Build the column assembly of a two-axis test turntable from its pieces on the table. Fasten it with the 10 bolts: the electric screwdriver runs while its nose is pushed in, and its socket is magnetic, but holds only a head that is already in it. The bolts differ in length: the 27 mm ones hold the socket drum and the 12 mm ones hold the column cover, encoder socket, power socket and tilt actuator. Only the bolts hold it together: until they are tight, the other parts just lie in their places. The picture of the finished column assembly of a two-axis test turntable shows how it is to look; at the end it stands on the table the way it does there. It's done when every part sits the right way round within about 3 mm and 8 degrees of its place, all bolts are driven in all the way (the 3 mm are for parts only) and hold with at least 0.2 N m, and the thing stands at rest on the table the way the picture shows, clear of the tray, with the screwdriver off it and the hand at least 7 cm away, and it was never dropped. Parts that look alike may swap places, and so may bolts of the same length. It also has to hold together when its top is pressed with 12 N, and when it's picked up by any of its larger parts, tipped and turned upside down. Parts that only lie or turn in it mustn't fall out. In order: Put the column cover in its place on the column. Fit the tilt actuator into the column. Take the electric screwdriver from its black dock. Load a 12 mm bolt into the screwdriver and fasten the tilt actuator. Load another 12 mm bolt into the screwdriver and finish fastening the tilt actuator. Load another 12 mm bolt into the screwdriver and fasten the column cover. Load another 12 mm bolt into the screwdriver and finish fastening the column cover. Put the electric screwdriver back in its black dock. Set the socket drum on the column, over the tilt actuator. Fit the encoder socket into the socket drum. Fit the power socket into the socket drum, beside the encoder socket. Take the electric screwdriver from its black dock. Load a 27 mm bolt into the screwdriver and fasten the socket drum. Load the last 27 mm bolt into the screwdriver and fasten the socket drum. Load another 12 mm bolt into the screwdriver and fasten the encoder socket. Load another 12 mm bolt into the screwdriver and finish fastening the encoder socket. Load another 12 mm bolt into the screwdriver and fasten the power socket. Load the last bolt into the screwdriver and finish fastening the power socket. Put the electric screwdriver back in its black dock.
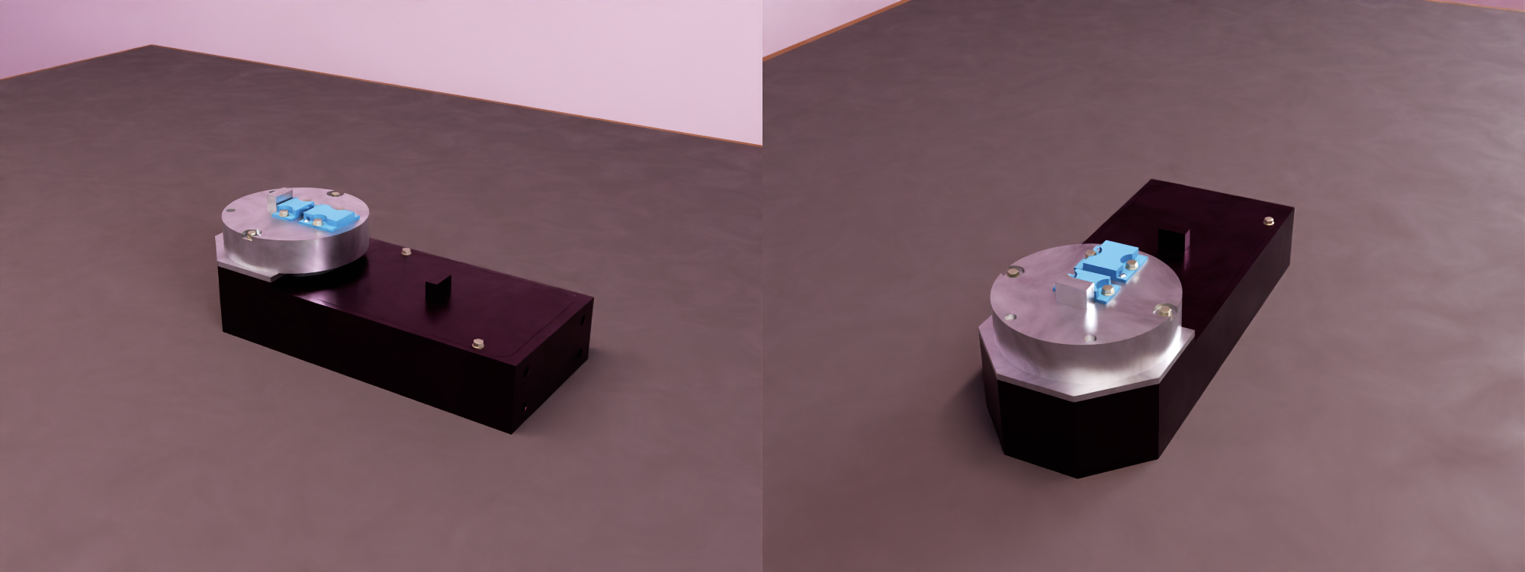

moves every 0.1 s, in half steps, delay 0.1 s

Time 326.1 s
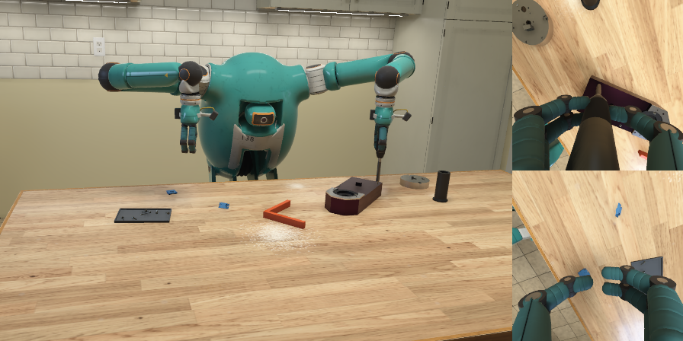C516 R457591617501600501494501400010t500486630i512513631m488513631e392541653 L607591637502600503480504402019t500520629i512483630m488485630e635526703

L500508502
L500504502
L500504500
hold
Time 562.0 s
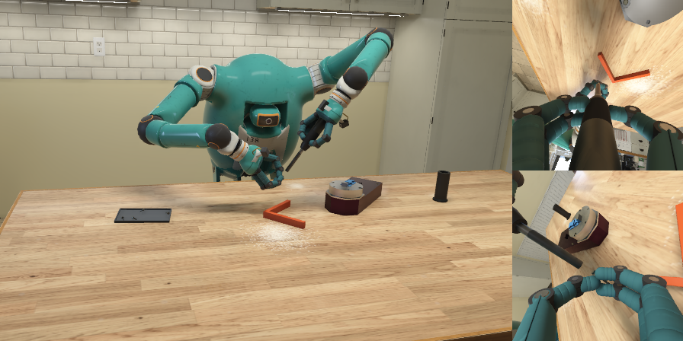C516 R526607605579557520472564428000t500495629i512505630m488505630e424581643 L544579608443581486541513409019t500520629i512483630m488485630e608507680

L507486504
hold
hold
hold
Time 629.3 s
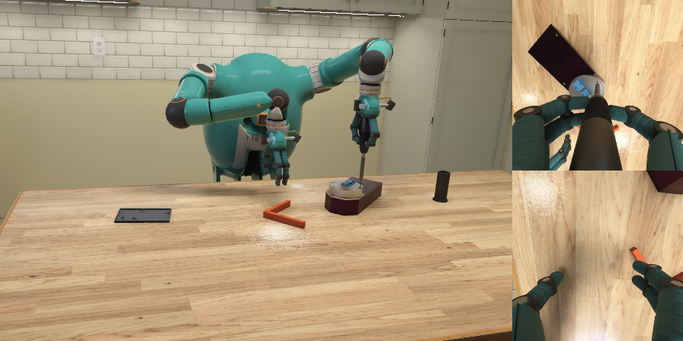C516 R521610625500600500536500407100t500441646i512558647m488558646e448564632 L585578601500600501523501403019t500520629i512483630m488485630e603515672

L500504500
hold
L502508502502500500500
Li500513494
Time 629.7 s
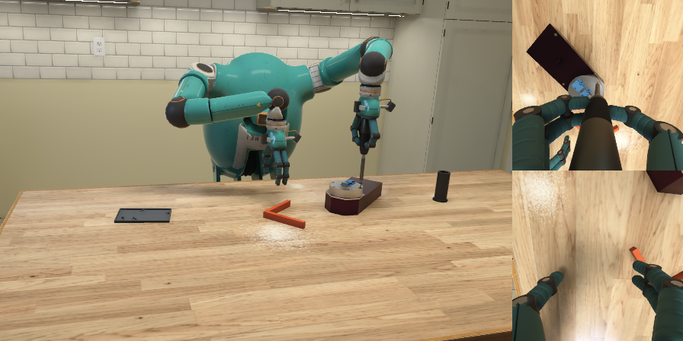C516 R521610625500600500536500407100t500441646i512558647m488558646e448564632 L585579601500600501523501403019t500520629i512483630m488485630e603514672

hold
hold
hold
hold
hold
hold
hold
Lt500487493
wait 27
L500500500m500509495
L500496500
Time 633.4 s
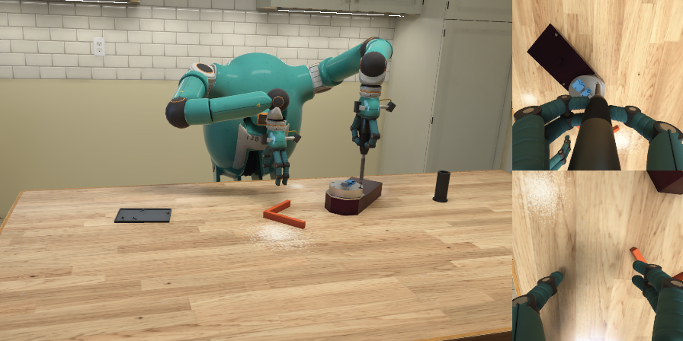C516 R521610625500600500536500407100t500441646i512558647m488558646e448564632 L585579601499600501523501403019t500520629i512483630m488485630e603514672

L500494500
hold
L500498502
L500502502
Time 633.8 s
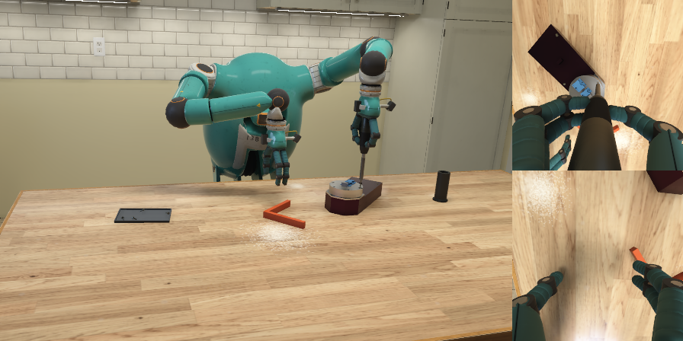C516 R521609625500600500536500407100t500441646i512558647m488558646e448564632 L585578601500600502523502403019t500520629i512483630m488485630e602514672

hold
L502504500
hold
hold
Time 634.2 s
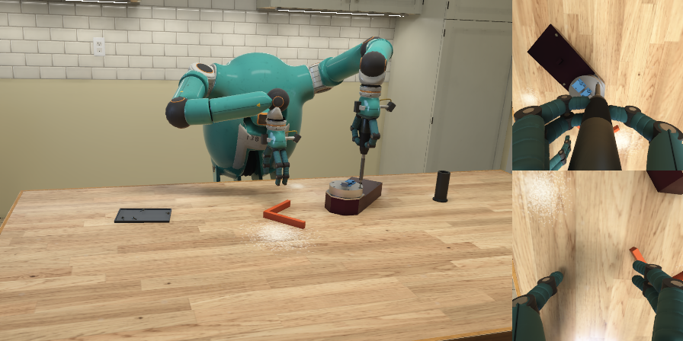C516 R521609625500600500536500407100t500441646i512558647m488558646e448564632 L585579601500600501523501403019t500520629i512483630m488485630e603514672

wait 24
Lm500509496
hold
hold
hold
hold
hold
hold
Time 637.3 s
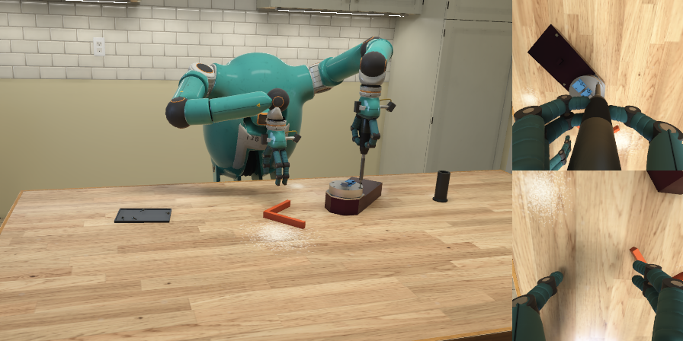C516 R521609625500600500536500407100t500441646i512558647m488558646e448564632 L585579601500600501523501403019t500520629i512483630m488485630e603514672

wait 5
L500500500
L500496500
L500494500i500513493
L500494500
L502496500
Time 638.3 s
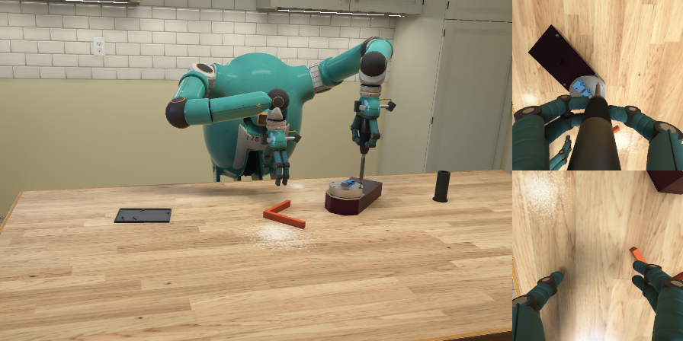C516 R521610625500600500536500407100t500441646i512558647m488558646e448564632 L585578601500600502523502403019t500520629i512483630m488485630e603514673

L502500500
L500504500
L498504500
L500502500
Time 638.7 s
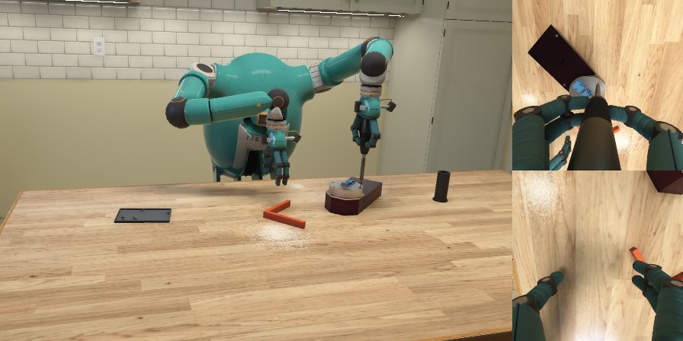C516 R521609625500600500536500407100t500441646i512558647m488558646e448564632 L585579601500600501523501403019t500520629i512483630m488485630e603514673

hold
hold
hold
hold
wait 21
